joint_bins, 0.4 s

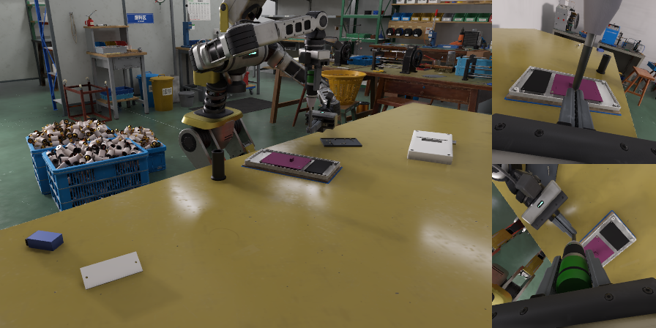R joints 107 31 -88 100 -74 99 10, 419 -99 253, 0 0 -100, 87 -50 1, 37. L joints 50 29 -74 92 -46 32 -82, 419 -89 95, -1 -98 -18, -100 0 1, 2. Torso joints 343. Base. Camera 955 -1370 490, -50 79 -36, 85 53 0

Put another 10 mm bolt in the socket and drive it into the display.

125 128 126 130 125 125 129 63 128 128 128 128 128 128 128 0 128 128 128 128
